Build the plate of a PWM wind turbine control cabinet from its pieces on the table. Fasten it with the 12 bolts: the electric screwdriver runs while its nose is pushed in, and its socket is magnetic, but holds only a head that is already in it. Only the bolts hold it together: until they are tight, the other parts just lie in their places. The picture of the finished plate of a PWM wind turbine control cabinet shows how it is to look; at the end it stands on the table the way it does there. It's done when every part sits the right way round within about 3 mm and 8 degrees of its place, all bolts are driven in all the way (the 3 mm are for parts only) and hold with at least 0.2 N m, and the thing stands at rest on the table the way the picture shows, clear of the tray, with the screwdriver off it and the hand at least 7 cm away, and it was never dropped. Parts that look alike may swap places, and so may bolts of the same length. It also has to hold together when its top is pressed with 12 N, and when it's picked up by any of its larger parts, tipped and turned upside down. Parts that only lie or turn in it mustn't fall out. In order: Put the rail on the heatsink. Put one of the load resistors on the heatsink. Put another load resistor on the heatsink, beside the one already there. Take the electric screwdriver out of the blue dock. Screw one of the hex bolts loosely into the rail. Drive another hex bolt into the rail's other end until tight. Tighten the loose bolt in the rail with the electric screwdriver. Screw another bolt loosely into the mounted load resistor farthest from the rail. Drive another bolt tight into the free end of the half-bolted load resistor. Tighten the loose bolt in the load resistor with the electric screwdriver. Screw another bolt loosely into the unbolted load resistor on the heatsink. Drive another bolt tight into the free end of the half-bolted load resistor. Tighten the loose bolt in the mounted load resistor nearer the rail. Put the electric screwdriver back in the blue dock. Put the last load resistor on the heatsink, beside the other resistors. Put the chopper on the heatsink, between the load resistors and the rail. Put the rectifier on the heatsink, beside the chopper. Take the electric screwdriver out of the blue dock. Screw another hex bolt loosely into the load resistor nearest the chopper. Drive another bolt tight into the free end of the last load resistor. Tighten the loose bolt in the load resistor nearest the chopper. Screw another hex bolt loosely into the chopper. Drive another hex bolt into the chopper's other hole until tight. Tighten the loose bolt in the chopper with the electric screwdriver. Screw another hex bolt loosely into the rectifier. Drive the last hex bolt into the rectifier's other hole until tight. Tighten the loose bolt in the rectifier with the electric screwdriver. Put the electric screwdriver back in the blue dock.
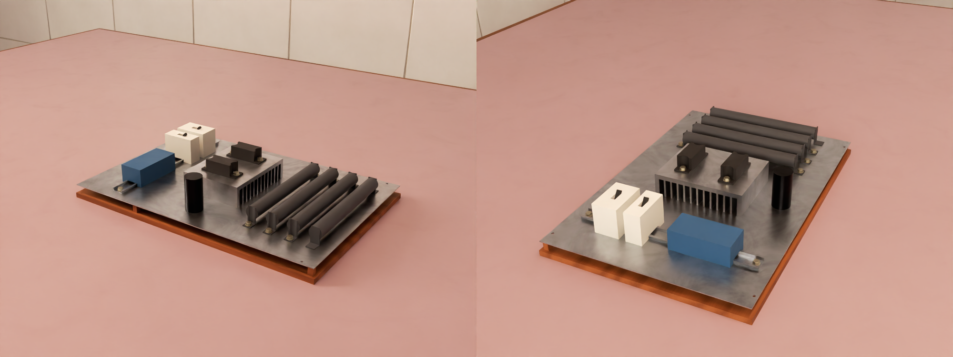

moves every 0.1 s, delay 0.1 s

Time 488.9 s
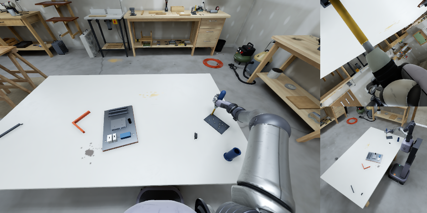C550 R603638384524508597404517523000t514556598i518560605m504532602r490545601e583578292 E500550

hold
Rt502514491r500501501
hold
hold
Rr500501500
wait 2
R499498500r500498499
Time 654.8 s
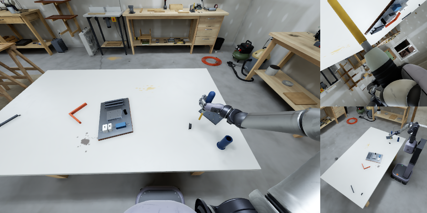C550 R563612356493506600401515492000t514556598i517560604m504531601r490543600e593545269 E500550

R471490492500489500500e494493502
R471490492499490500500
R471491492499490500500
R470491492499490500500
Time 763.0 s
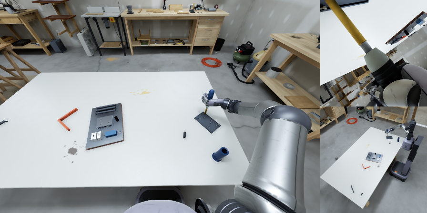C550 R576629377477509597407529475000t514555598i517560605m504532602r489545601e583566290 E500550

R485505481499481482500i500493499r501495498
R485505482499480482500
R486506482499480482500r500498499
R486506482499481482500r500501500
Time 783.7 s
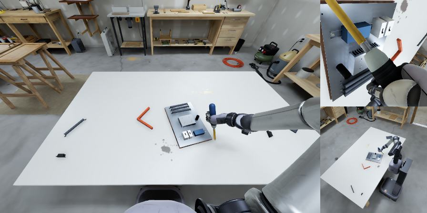C550 R574630341507547588408537487000t514555598i518560605m504532602r490543600e585534271 E500550

Rm500498499 B500513500
Ri500492498 B500506500
Rt502512493
R500499499m500497499
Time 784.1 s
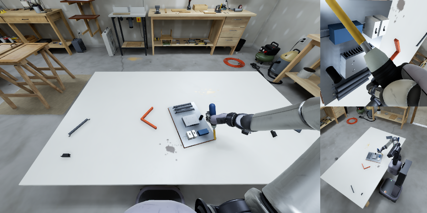C550 R574630341507547588408537487000t514555598i518560605m504532602r490543600e583534271 E500550

Ri500493499
hold
Rt501513492m500497498
hold
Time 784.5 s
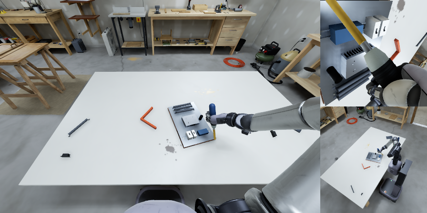C550 R574630341507547588408537487000t515554599i519560605m504533602r490543600e582534271 E500550

hold
hold
Rt501512493
hold
hold
Rt501513492
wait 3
R498498497t501512493
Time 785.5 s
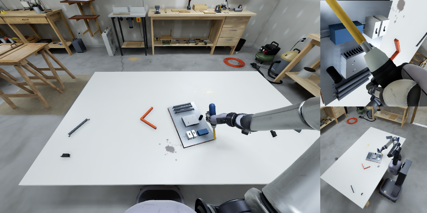C550 R574630341507547588408537487000t515555598i519560605m504532602r490543600e582534271 E500550

R496496492500500500500
R493494484501500501500
R488489479502500502500t501513492
R483483477503500502500
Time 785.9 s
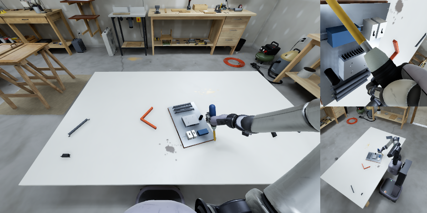C550 R573629339506547588408537487000t514554599i519560605m504532602r490543600e583533270 E500550

R480479488503500503500
R478478505503500503500
R481481527504500503500
R484486543504500503500
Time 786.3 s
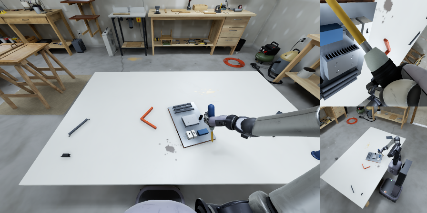C550 R567623337505543590407534489000t515555598i519560605m504532602r490543600e582529265 E500550

R489490553504500503500e496514525
R492493557504500503500
R494494551
R495495542503501502500
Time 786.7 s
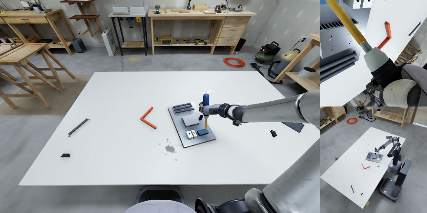C550 R564620353504540592406532490000t515555598i519560605m504532602r490543600e581532271 E500550

R496496528
R497496516i499493499
R498497507
hold
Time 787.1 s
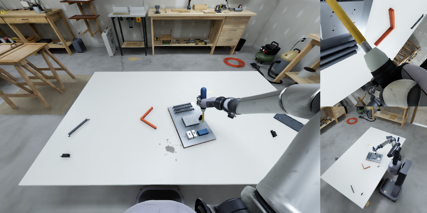C550 R563619362504538593405531492000t515555598i518560605m504532602r490543600e578536277 E500550

Rt501512493
hold
hold
Rt501513492
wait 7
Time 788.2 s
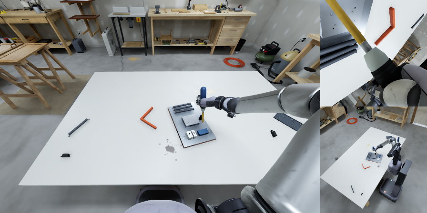C550 R563619363504537593405531492000t514555598i518561605m504532602r490543600e578536278 E500550

hold
R499498500500500501500t501512493
R500498502501500501500
R501496510504500502500
R503494520507500504500t501513492
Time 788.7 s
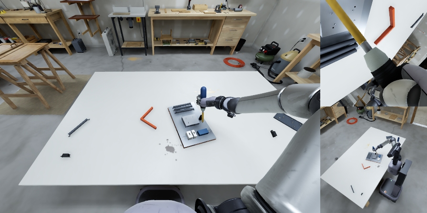C550 R563619363504537593405530492000t514554599i518561605m504532602r490543600e578537278 E500550

R503492529511500506500
R504491535513500507500
R505490538514500508500
R506491539515500508500
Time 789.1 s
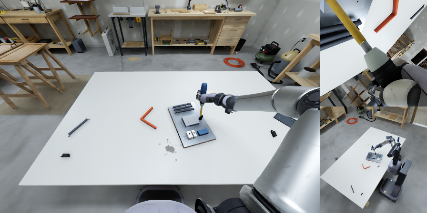C550 R564616373502526597403525495000t514555598i518561605m504532602r490543600e580542281 E500550

R506493537515500508500
R506496534514500507500
R504504525510500505500
R502512515507500504500
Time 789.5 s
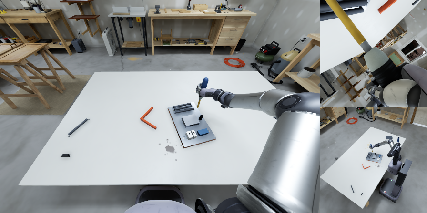C550 R566615385500511599402517498000t514555598i518561605m504532602r490543600e581552287 E500550

R499517507
R498520501
R497516499
R497510498
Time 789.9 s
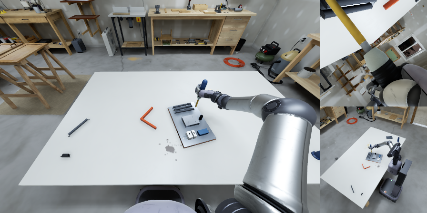C550 R567620388500506600401515499000t514555598i518561605m504532602r490543600e580560291 E500550

hold
hold
hold
hold
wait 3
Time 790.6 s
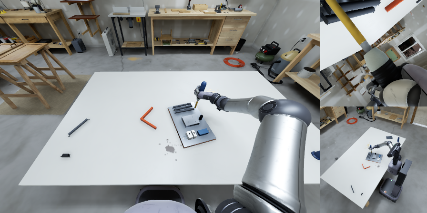C550 R566622388500506600401515499000t514555598i518561605m504532602r490543600e580562291 E500550

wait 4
Rt500512493
R499499498
R499500498
R498501498t501513492
R497503498
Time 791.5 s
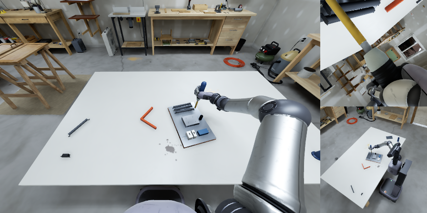C550 R566622387500506600401515499000t514554599i518560605m504532602r490543600e580562291 E500550

R497503498
R497502497e503503498
hold
hold
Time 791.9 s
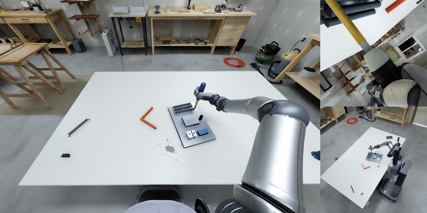C550 R566624387500506600401515499000t514555598i518561605m504532602r490543600e580563291 E500550

hold
hold
hold
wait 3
R499499499
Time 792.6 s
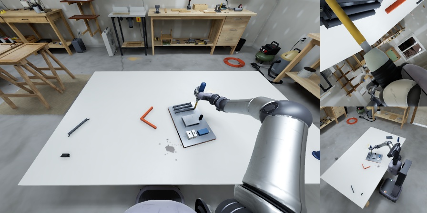C550 R566623387500506600401515499000t514555598i518561605m504532602r490543600e581563291 E500550

R499500499
hold
R498500499
R498500499
R499501499
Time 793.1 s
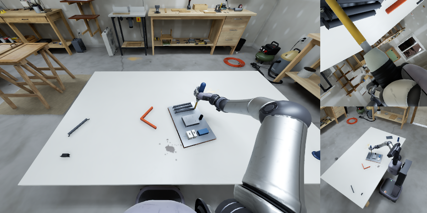C550 R566624387500506600401515499000t514555598i518561605m504532602r490543600e581563291 E500550

hold
R499500499
hold
hold
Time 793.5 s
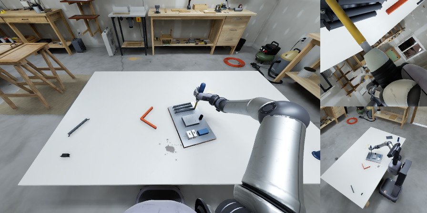C550 R566624387500506600401514499000t514555598i518561605m504532602r490543600e581564291 E500550

hold
hold
Rm500497498
hold
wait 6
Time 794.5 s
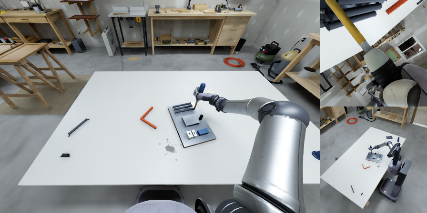C550 R565624387500506600401515499000t514555598i518561605m504532601r490543600e581564291 E500550

Rr500499499
R499498500
R499498501
hold
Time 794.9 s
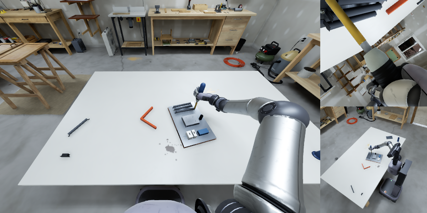C550 R566624387500506600401515499000t514555598i518561605m504532601r490543600e581564291 E500550

R499499501
R499499501m500497499
R498499501i499492498
R498499501
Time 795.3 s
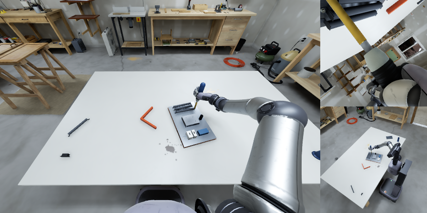C550 R565624388500506600401514499000t514555598i518561605m504532602r490543600e580564292 E500550

R498499501
R499498501
hold
Rm500496497
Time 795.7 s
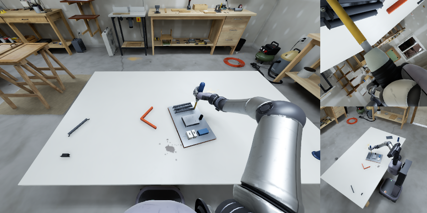C550 R565624388500507600401515499000t514555598i517560604m504533602r490543600e580564292 E500550

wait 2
Rm500497499
R499499499
R499500499
Rm500496498
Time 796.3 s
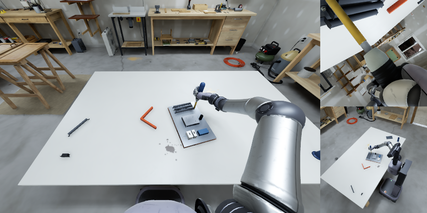C550 R565625389500506600401515499000t514555598i517560604m504532602r490543600e580565292 E500550

R499500499
Ri500493499r500501500
Rm500496497
hold
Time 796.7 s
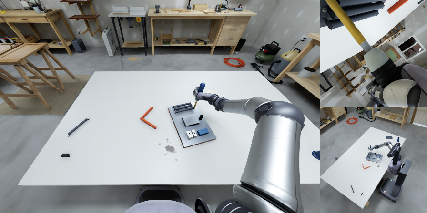C550 R565625389500506600401514499000t514555598i518560604m504532602r490544600e580565292 E500550

hold
hold
Rm500497499
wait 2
Rm500496498
R499497498
R499495498m501496497
R499493499
R500490499m501495497
R500486500m501494496
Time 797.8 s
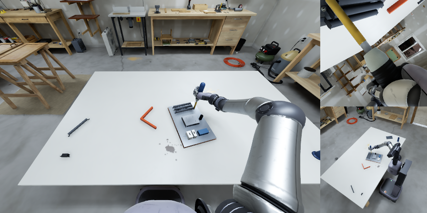C550 R565624388500506600401514499000t514555598i518560604m504532601r490544600e580565292 E500550

R500478499m501493496
R500473498m501494496
R499474498m501496497
R499480498m501496498
